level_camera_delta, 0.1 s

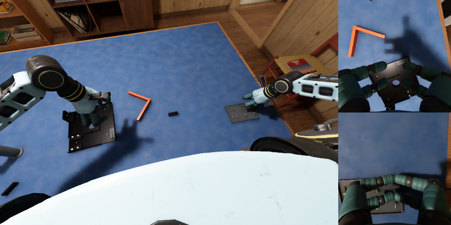R 422 588 347, -3 98 21, 99 0 14, 0, tips 19 -6 108, 19 6 108, -19 5 107, -19 -5 107. L -244 454 216, 20 98 -2, -11 0 -99, 26, tips 19 21 109, 19 -21 109, -19 -21 109, -19 21 109. Base. Camera 1364, 0 90 44, 100 0 0

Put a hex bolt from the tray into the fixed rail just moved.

R478475498501482501500t500503498i500495497m500497499r500504499 L500500500500500500499t500499500i500500500m500500500r500500500 B500500500
